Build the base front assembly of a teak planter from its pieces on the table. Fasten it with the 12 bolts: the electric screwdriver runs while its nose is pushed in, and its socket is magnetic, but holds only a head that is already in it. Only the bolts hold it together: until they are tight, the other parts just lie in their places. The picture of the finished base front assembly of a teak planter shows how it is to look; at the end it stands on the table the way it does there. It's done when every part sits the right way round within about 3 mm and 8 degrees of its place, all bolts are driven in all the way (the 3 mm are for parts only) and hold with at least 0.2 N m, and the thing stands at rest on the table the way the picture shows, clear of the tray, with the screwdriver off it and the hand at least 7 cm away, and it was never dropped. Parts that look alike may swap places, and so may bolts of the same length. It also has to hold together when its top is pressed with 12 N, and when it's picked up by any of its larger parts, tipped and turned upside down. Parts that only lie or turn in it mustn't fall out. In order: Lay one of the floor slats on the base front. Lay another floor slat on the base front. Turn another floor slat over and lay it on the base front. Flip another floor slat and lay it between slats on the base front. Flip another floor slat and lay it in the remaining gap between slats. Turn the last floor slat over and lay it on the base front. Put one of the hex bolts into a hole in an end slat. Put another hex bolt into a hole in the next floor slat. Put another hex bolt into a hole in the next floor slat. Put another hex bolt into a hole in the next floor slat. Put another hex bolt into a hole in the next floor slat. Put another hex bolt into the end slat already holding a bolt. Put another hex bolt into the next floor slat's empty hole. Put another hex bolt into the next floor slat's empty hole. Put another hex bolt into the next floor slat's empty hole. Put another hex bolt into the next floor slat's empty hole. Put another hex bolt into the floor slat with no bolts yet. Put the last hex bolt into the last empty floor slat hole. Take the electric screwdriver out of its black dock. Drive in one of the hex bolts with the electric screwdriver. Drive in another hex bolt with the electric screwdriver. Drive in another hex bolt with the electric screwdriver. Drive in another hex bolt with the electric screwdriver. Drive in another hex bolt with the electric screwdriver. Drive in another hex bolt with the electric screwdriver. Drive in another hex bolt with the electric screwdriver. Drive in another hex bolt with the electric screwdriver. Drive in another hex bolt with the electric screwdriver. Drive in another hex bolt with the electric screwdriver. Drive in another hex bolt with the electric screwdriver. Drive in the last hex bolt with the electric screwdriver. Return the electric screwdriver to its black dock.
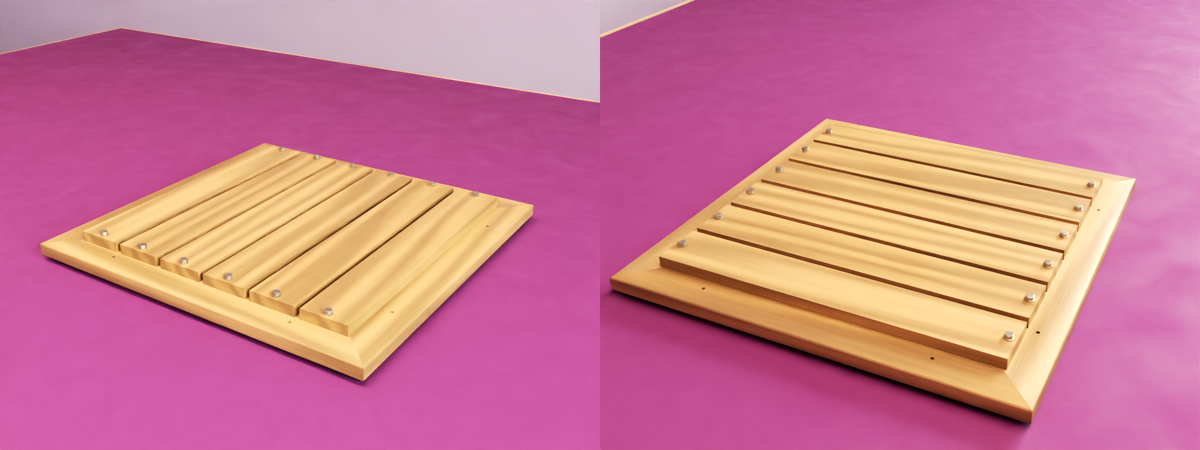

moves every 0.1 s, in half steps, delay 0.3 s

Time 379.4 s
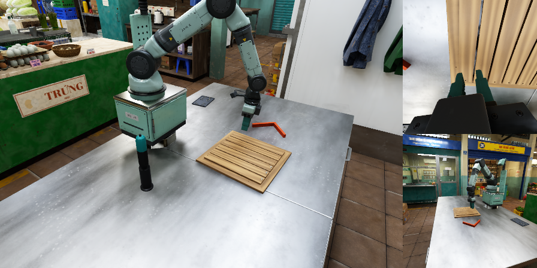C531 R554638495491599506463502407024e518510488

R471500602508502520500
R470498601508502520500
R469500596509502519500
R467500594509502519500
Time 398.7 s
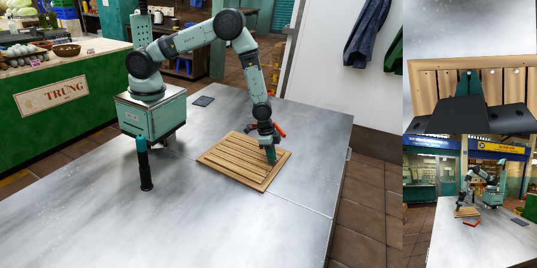C531 R579653450530594483452500413006e526526475

hold
hold
hold
R500494500
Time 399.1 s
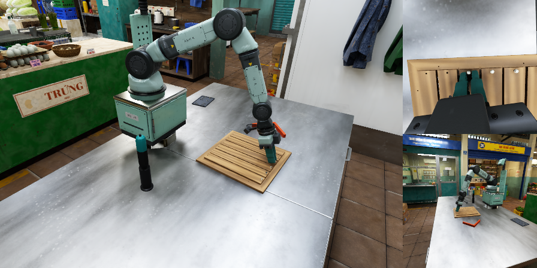C531 R579653450530594483452500413010e526526475

R500486500
R500476500500500503500
R498470503504500505503
R490464525507500510500
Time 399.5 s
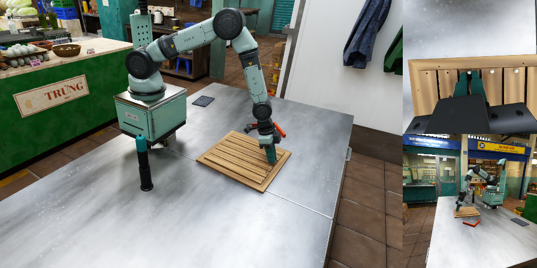C531 R579652450530594483452500413010e525526475

R479464551510502514506
R472466574511502515500
R466474586512500518503
R461484593512500518500
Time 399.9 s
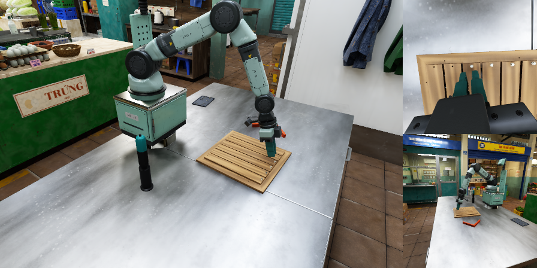C531 R577646452526595486452500413011e523521476

R457490599512500518503
R461494597513500516500
R466498593513500516500
R468498597512500518500e501496540
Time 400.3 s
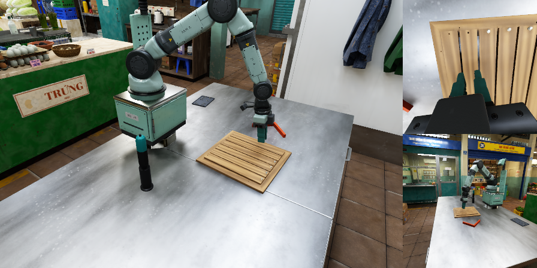C531 R569640473512599495451502413022e520513483

R469496596512500518503
R467496594513500516500
R463498597513500516500
R463500594513500516500
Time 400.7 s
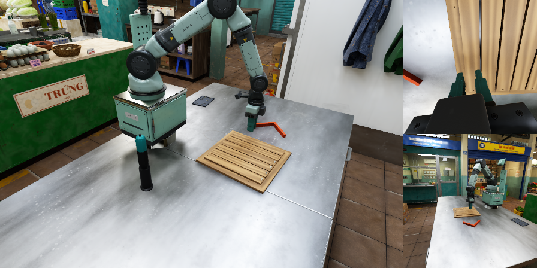C531 R561639494500600504450503413025e519511492

R464498592513500516500
R464498592512500518500
R465500591512500518500
R465502591513498516500
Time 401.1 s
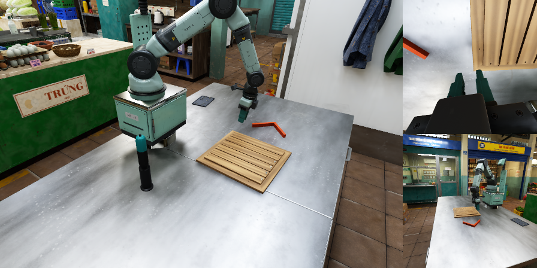C531 R553639514487598513450505414025e519511498

R464502592513498516500
R463500597513500516500
R464498599513500516500
R463498601513500516500
